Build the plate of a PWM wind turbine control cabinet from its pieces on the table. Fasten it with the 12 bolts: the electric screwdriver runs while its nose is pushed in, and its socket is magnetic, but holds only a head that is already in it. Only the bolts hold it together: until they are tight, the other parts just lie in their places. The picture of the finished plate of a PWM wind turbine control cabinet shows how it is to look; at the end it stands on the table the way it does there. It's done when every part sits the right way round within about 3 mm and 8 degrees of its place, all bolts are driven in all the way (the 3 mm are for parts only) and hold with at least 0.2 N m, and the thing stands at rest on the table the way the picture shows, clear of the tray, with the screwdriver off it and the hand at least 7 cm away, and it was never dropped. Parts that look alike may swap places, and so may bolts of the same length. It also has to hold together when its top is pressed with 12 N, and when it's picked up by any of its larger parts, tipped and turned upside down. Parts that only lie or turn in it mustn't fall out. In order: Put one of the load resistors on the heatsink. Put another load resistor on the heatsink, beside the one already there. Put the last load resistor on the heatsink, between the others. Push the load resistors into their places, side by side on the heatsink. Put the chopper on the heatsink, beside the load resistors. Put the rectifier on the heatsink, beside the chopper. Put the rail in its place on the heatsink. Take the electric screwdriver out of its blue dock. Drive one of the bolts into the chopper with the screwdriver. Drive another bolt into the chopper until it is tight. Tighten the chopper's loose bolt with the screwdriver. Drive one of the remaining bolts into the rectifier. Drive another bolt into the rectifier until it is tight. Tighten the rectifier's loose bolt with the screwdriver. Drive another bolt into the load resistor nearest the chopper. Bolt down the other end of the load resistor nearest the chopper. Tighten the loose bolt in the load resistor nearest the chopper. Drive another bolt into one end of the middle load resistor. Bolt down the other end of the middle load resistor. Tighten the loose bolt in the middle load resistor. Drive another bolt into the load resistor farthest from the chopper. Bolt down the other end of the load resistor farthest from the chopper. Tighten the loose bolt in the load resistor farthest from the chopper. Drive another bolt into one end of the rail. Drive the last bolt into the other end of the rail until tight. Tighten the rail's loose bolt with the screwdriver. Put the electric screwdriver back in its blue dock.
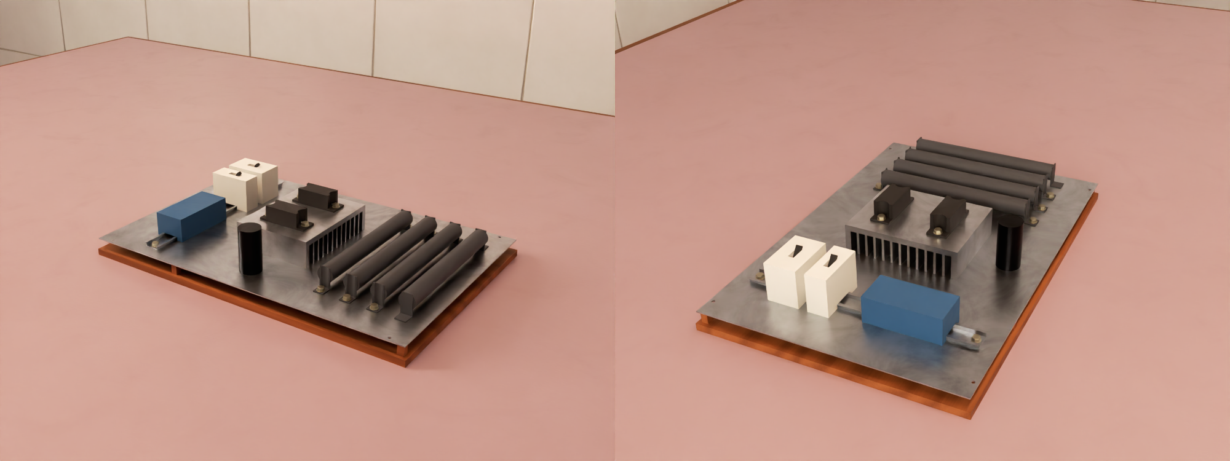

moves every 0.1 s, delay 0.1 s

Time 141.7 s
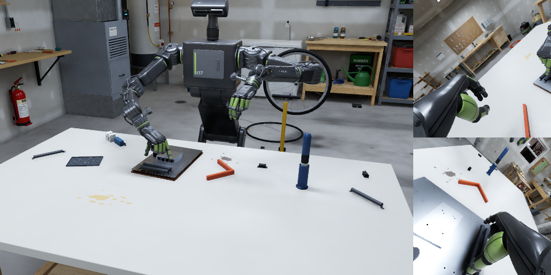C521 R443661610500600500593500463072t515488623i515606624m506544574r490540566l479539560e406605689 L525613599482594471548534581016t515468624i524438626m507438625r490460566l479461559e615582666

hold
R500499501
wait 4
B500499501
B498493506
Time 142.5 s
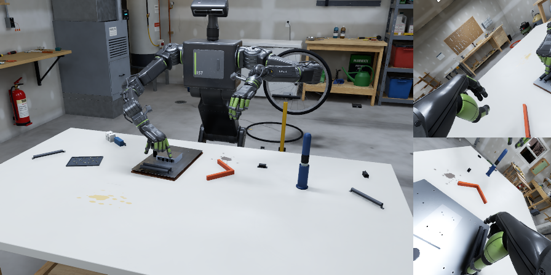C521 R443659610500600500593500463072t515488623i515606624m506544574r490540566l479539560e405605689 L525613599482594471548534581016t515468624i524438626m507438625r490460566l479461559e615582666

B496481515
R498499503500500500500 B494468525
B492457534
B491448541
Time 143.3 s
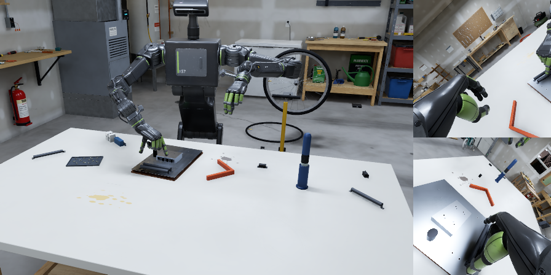C521 R437659615500600500598500480072t515488623i515606624m506544574r490540566l479539560e386605685 L519613618487594468533534588016t515468624i524438626m507438625r490460566l479461559e597582699

R499499500 B491446544
B492453537
B493463529
B495474521
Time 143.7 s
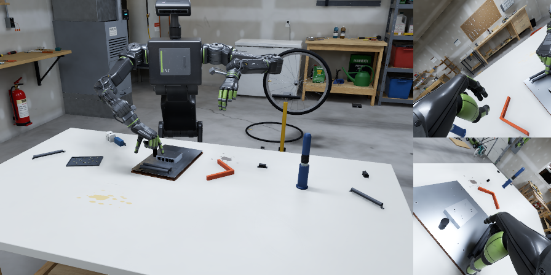C521 R432659616500600500600500493072t515488623i515606624m506544574r490540566l479539560e373605680 L513613631492594467521534592016t515468624i524438626m507438625r490460566l479461559e580582722

B497487511
hold
hold
hold
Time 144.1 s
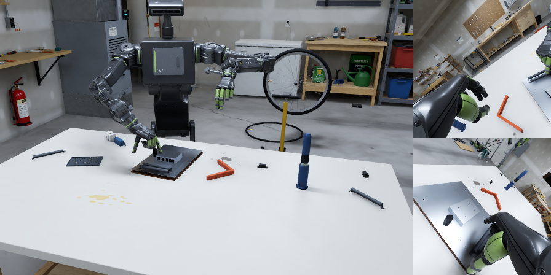C521 R431660617500600500600500497072t515488623i515606624m506544574r490540566l479539560e369605678 L511613635493594467518534592016t515468624i524438626m507438625r490460566l479461559e574582729

hold
hold
hold
hold
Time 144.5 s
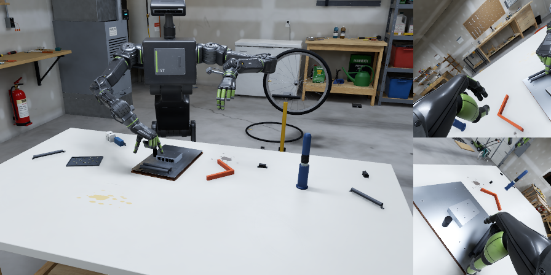C521 R431659617500600500600500497072t515488623i515606624m506544574r490540566l479539560e369605678 L512613635493594467518534592016t515468624i524438626m507438625r490460566l479461559e574582729

hold
hold
hold
hold
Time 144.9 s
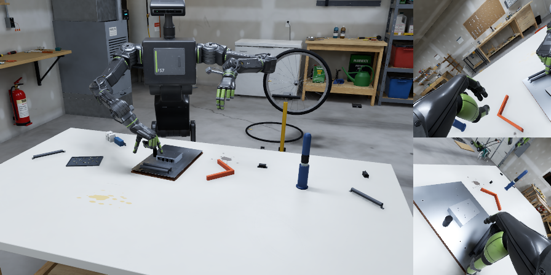C521 R431659617500600500600500497072t515488623i515606624m506544574r490540566l479539560e369605678 L512613635493594467518534592016t515468624i524438626m507438625r490460566l479461559e574582729

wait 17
Ri501500500m500500504
Ri504500500m499504522
Ri507501500m498526543
Ri507501501m499551544
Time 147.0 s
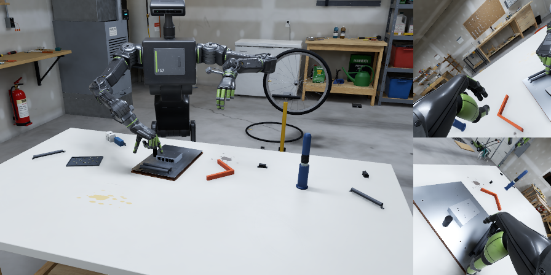C521 R431659617500600500600500497072t515488623i518605624m506545590r490540566l479539560e369605678 L512613635493594467518534592016t515468624i524438626m507438625r490460566l479461559e574582729

Rm501555525
Rm502533506
Rm501516500
hold
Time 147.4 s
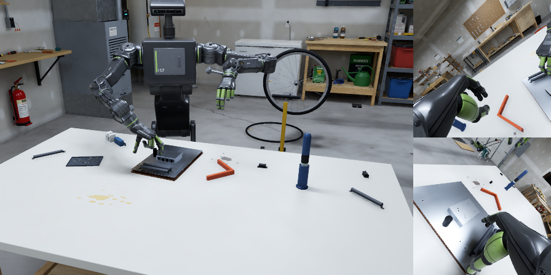C521 R431659617500600500600500497096t515488623i524605625m506601625r490540566l479539560e369605678 L512613635493594467518534592016t515468624i524438626m507438625r490460566l479461559e574582729

hold
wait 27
Rt500501500i500501500m500499499
R498490502
R496478503500501500500t500505501i500497501m500498500
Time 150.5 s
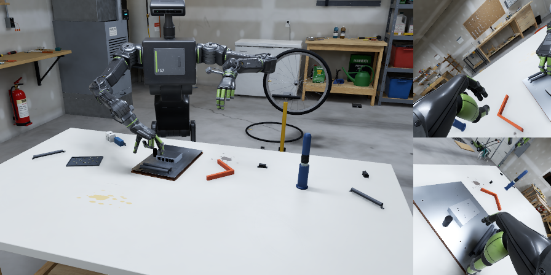C521 R431659617500600500600500497096t515489623i524605625m506605625r490540566l479539560e369605678 L512613635493594467518534592016t515468624i524438626m507438625r490460566l479461559e574582729

R491465504499503500500t500506502i500497501
R486457506499504500500t500510503i500495502m500496501r500501498l500501499
R482453506498505499500t500519503i500492502m500491501r500500497l500500498
R481453507498506499500t500527502i499487503m500487501r500500497l501500497
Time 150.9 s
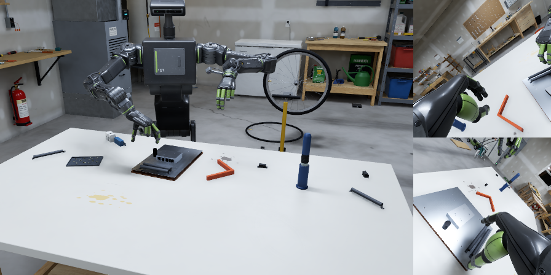C521 R427644619500600499600500492089t515497626i524600626m506602626r490540565l479539559e362600679 L512613635493594467518534592016t515468624i524438626m507438625r490460566l479461559e574582729

R480452508499506500500t501525500i499490502m500488500r500500497l501500497e476479505
R480452509499506500500t501523497i499490501m500489500r500500497
R480452508498506499500t501511497i500493499m500493499r500500497l500500498
R480451509499506499500t499492498i501501497m500498499r500500504l499500503
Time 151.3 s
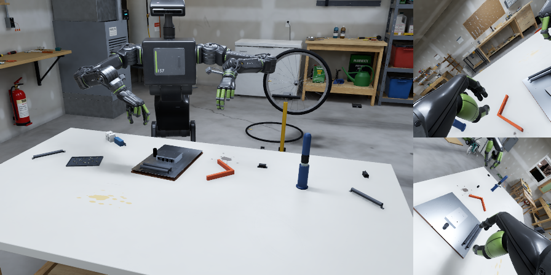C521 R419623621500600495598499483042t516529626i522584629m506586626r490540561l479539556e351592681 L512613635493594467518534592016t515468624i524438626m507438625r490460566l479461559e574582729

R480452509499507500500i501507496m500495499
R481454509498507500500t499492500i501502498m500492500
R476457510498507500500t499501500i501491499m500488500
R469459513498507500500t500504500i500488500m501489500e479481515
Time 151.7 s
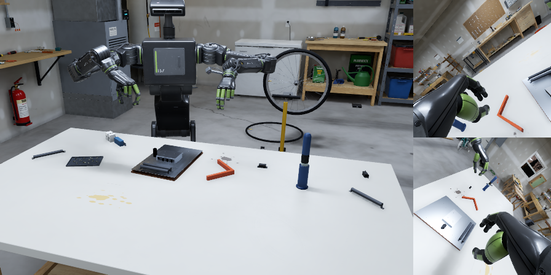C521 R410603625500600492596498473048t515519624i524586625m506579625r490540566l478539559e343584685 L512613635493594467518534592016t515468624i524438626m507438625r490460566l479461559e574582729

R462467516498508499500t500504500i500488500m501495500
R457477517498508499500t500501500i500499500
R453489518498508500500t501511498i500497500m500495499r500500499l501500499
R452496519498508500500t502521495i499492499m499490497r500500497l501500497
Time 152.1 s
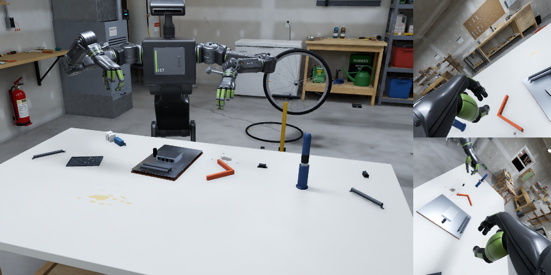C521 R393591631500599489592496461035t515523624i524575625m507571625r490540566l478539559e332578694 L512613635493594467518534592016t515468624i524438626m507438625r490460566l479461559e574581729

R451501520498508500500t502523493i499489498m499488496
R451503521498508500500t499491502i500499500m500503501r500500499l500500499
R452504521498508500500i501502501r500500502l500500502
R453506520498508499500
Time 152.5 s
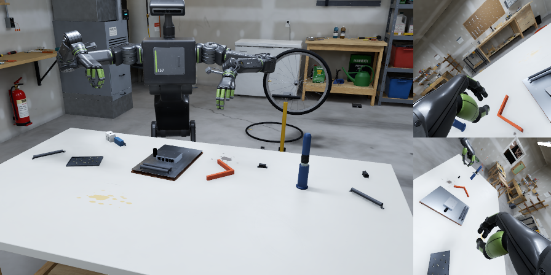C521 R371591639498599485587494450016t516535622i523568625m506565624r490540563l479539557e319578712 L512613635493594467518534592016t515468624i524438626m507438625r490460566l479461559e574582729

R455513518498508499500r500500502
R457521516498508500500l500500501
R463530515498508500500l500500501
R470538513498507500500
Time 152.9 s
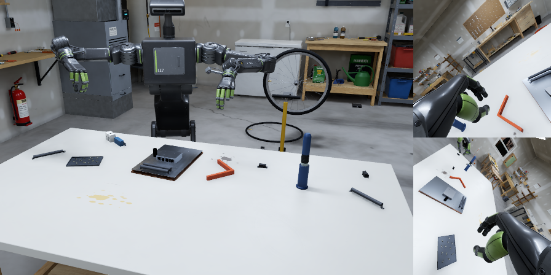C521 R352599646497598482580491440030t515524625i524569625m506569625r490540566l479539559e312573733 L512613635493594467518534592016t515468624i524438626m507438625r490460566l479461559e574582729

R476544511498507500500e499488529
R479546509498507500500
R481547508498506500500
R482546507498506500500
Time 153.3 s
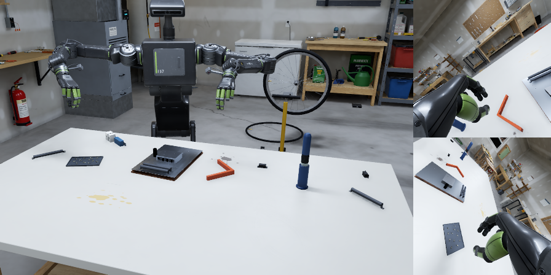C521 R341619650496598480573489433030t515524625i524569625m506569625r490540566l479539559e311567746 L512613635493594467518534592016t515468624i524438626m507438625r490460566l479461559e574583728

R482548508498506500500
R481547509498506500500
R481545510498507500500
R482545510498506500500
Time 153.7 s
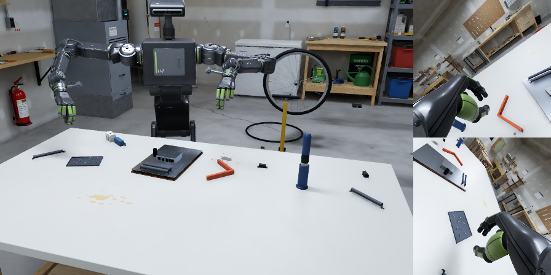C521 R333640653494597478566487426030t515524625i524569625m506569625r490540566l479539559e311566748 L512613635493594467518534592016t515468624i524438626m507438625r490460566l479461559e574582728

R484544508498505500500
R488541505498505500500
R492535504
R495528503499502500500
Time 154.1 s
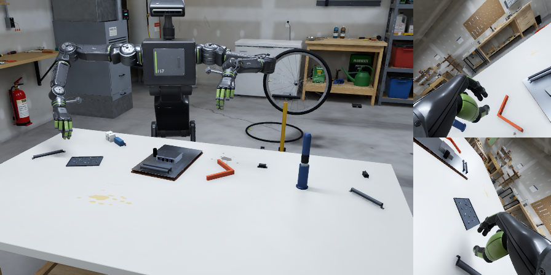C521 R326659656493597476560485422030t515524625i524569625m506569625r490540566l479539559e311570746 L512613635493594467518534592016t515468624i524438626m507438625r490460566l479461559e574582728

R498516502
R500506501
R501499501
hold
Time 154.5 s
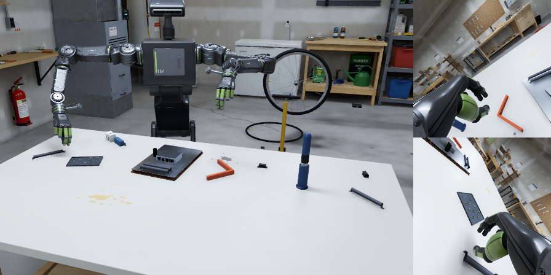C521 R325665656493597476559484421030t515524625i524569625m506569625r490540566l479539559e311574743 L512613635493594467518534592016t515468624i524438626m507438625r490460566l479461559e574582728

hold
hold
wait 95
R500501501
R500504501
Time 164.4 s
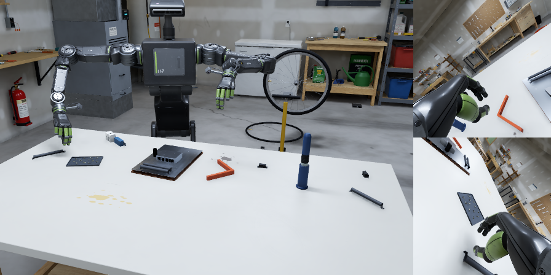C521 R325665656493597476559484421030t515524625i524569625m506569625r490540566l479539559e311574743 L512613635493594467518534592016t515468624i524438626m507438625r490460566l479461559e574582728

R500505501
R500505501
R500505502
R501505502
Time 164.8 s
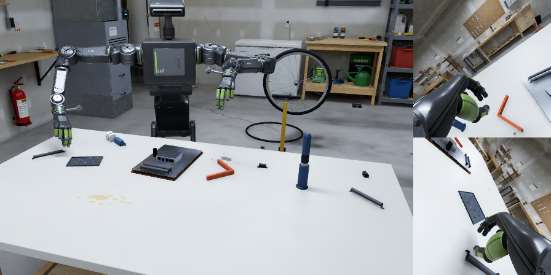C521 R325667656493597476559485421030t515524625i524569625m506569625r490540566l479539559e311575742 L512613635493594467518534592016t515468624i524438626m507438625r490460566l479461559e574582728

R501505501e500507500
R500505501
R500504502500500500500
hold
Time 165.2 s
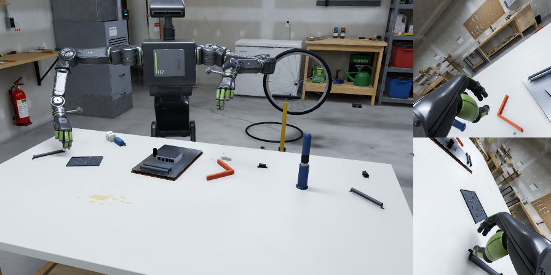C521 R325670657493597476559485421030t515524625i524569625m506569625r490540566l479539559e311577742 L512613635493594467518534593016t515468624i524438626m507438625r490460566l479461559e574583728

R501500501
hold
hold
R500499501
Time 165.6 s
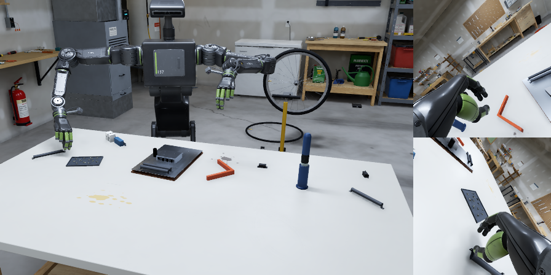C521 R325671657493597476559485421030t515524625i524569625m506569625r490540566l479539559e311577742 L512613635493594467518534592016t515468624i524438626m507438625r490460566l479461559e574583728

hold
hold
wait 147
R501498501
R501491501
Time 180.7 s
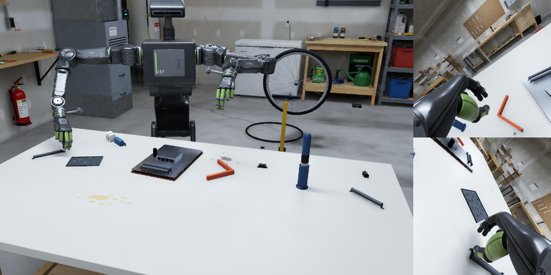C521 R325671657493597476559485421030t515524625i524569625m506569625r490540566l479539559e311578742 L512613635493594467518534592016t515468624i524438626m507438625r490460566l479461559e574583728

R501482500
R500475501
R500472501
R500474501e500497515
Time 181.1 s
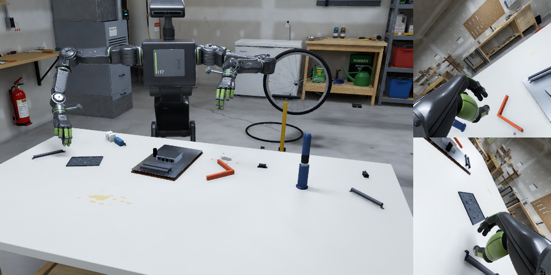C521 R325664657493597476559485421030t515524625i524569625m506569625r490540566l479539559e311576746 L512613635493594467518534592016t515468624i524438626m507438625r490460566l479461559e574583728

R500478501
R500486501
hold
hold
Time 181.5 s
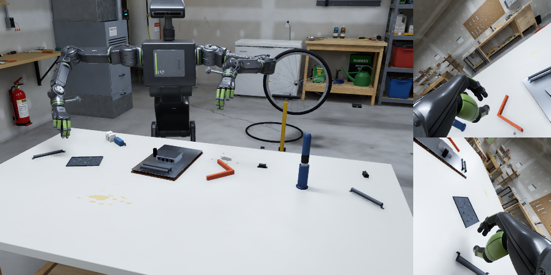C521 R325656657493597476559485421030t515524625i524569625m506569625r490540566l479539559e311575751 L512613635493594467518534592016t515468624i524438626m507438625r490460566l479461559e574584728

hold
hold
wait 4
R502498500500499501500
R503497499
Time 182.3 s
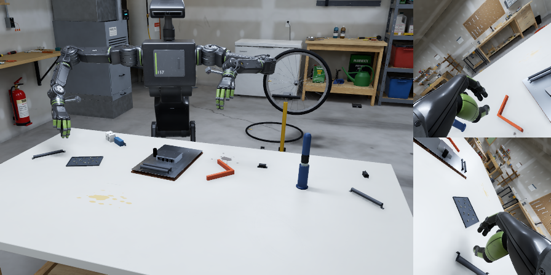C521 R325656657493597476559485421030t515524625i524569625m506569625r490540566l479539559e311575751 L512613635493594467518534592016t515468624i524438626m507438625r490460566l479461559e574584728

R504496497500498501500
R506495494500496501500
R508493492499495502500
R510492490499495502500
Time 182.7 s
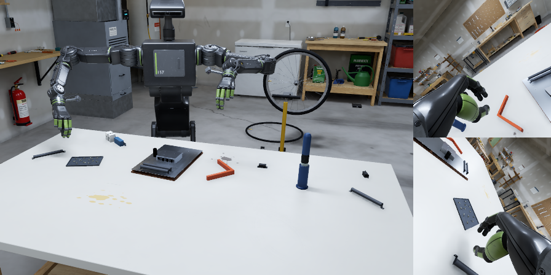C521 R327654655492597476563486424030t515524625i524569625m506569625r490540566l479539559e311575750 L512613635493594467518534592016t515468624i524438626m507438625r490460566l479461559e574584728

R512492490500494502500e500497489
R515491488499493502500
R518491487499492502500
R521492487499491502500
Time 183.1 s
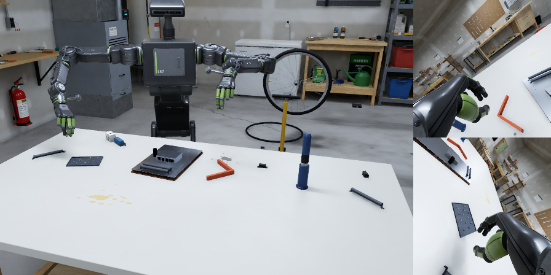C521 R332651649491596473571487431030t515524625i524569625m506569625r490540566l479539559e311575745 L512613635493594467518534592016t515468624i524438626m507438625r490460566l479461559e574583728

R522491486499491502500
R525491486499491502500
R526492486498491501500e502507484
R528492487498490500500e502511484
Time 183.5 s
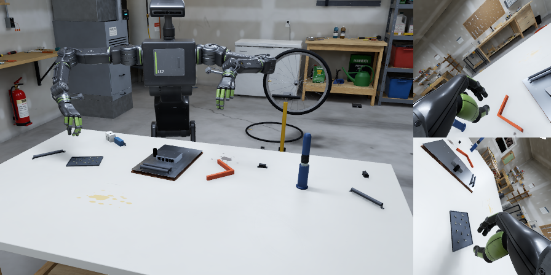C521 R342648643492595471580488441030t515524625i524569625m506569625r490540566l479539559e311576738 L512613635493594467518534592016t515468624i524438626m507438625r490460566l479461559e574583728

R529493488499490500500e503513484 Le500500500
R528492489498492500500e504514485
R527495491498493499500e505517487 Le499498501
R526495491498493498500e506519488
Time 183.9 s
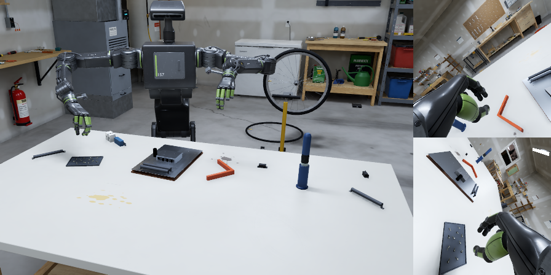C521 R354645637497595468587487453030t515524625i524569625m506569625r490540566l479539559e313581731 L512613635493594467518534592016t515468624i524438626m507438625r490460566l479461559e574584728

R525496492498494498500e507522489 Le499497501
R524499492498495497500e508530492
R520502495498497497500e508535496
R512498497498499497500e507528500
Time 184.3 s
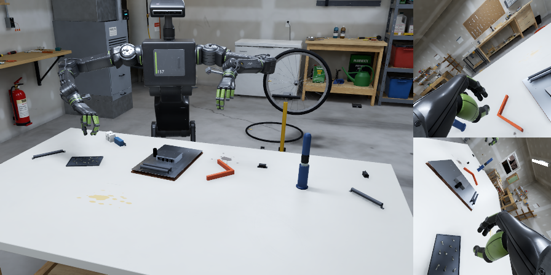C521 R364645634503594466590483460030t515524625i524569625m506569625r490540566l479539559e315589727 L512613635493594467518534592016t515468624i524438626m507438625r490460566l479461559e574583728

R506496499498500497500e506525502
R501499500499502497500e507526505
R496502502500504497500e508526508
R490502503500505497500e507524511
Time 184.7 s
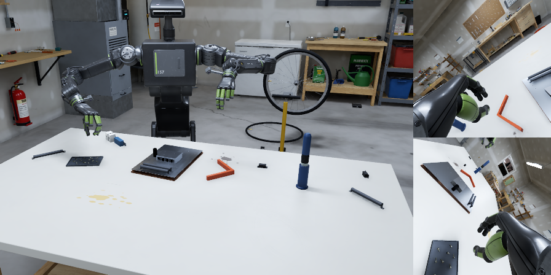C521 R366644633506593464589478459030t515524625i524569625m506569625r490540566l479539559e318601728 L512613635493594467518534592016t515468624i524438626m507438625r490460566l479461559e574583728

R485504505500506498500e507523514
R480505508501508498500e507521516
R476506510502509498500e507519518
R474508512502509499500e507518519
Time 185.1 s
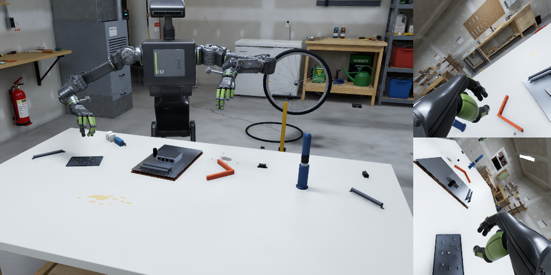C521 R359647636506593465583476450030t515524625i524569625m506569625r490540566l479539559e321611734 L512613635493594467518534592016t515468624i524438626m507438625r490460566l479461559e574583728

R471508514502509500500e507515519
R470509516503510501500e507513520
R470509518503510501500e506511520
R470508519503509501500e505509520
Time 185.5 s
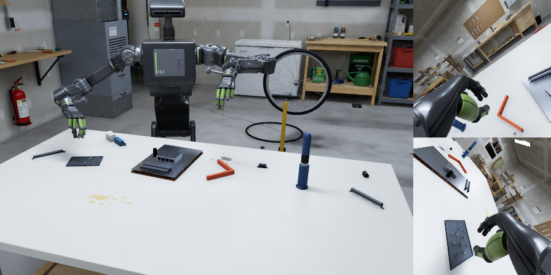C521 R346651642502595468575477437030t515524625i524569625m506569625r490540566l479539559e324618743 L512613635493594467518534592016t515468624i524438626m507438625r490460566l479461559e574583728

R471507520503509501500
R473507519503509501500e505505517
R476506518503508501500
R480505517503506501500e504504513
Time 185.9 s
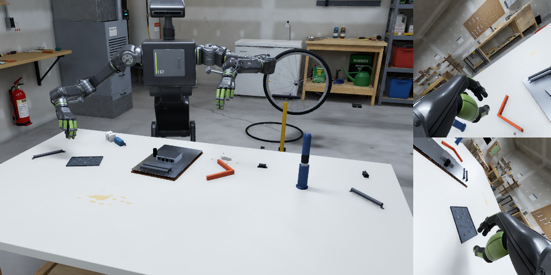C521 R333655650497596472566481427030t515524625i524569625m506569625r490540566l479539559e326621752 L512613635493594467518534592016t515468624i524438626m507438625r490460566l479461559e574583728

R483503515503505502500
R487502512502505501500
R491501508501503501500
R495501505501502501500
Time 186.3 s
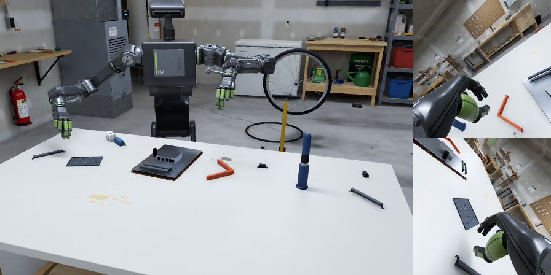C521 R326656656494597475560484422030t515524625i524569625m506569625r490540566l479539559e327622757 L512613635493594467518534592016t515468624i524438626m507438625r490460566l479461559e574583728

hold
R500499501500500500500
hold
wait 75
R501503501
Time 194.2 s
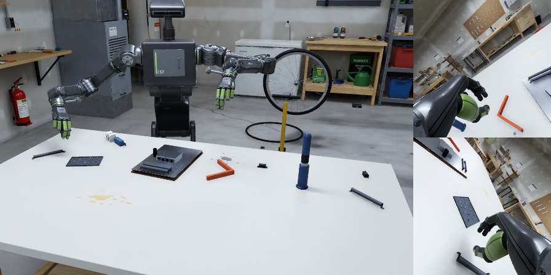C521 R325657657493597476559485421030t515524625i524569625m506569625r490540566l479539559e327622758 L512613635493594467518534592016t515468624i524438626m507438625r490460566l479461559e574583728

R501512501
R501521501
R501527501
R501527500
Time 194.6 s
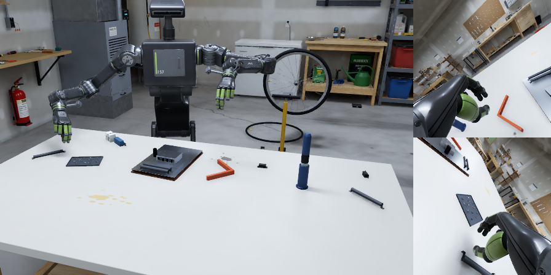C521 R325664657493597476559485421030t515524625i524569625m506569625r490540566l479539559e329624758 L512613635493594467518534592016t515468624i524438626m507438625r490460566l479461559e574583728

R501522500
R500515501
R500509501
R500504501
